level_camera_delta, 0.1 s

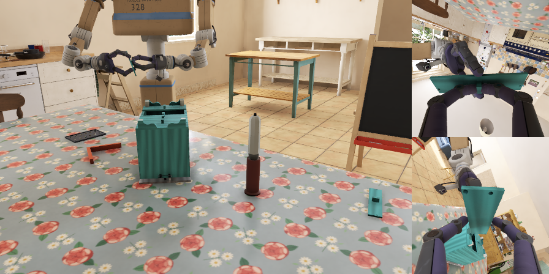R -321 178 1453, 94 -3 -33, -17 -91 -39, 44, tips 0 -31 146, 0 30 147. L -315 176 1448, -93 -6 -37, 34 32 -88, 3, tips 0 8 129, 0 -12 130. Base. Camera 494, 0 33 94, 100 1 0

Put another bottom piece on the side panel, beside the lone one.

R500500500500500500517t500492500i500508500 L500500500500500500497t500497498i500507497 B500500500
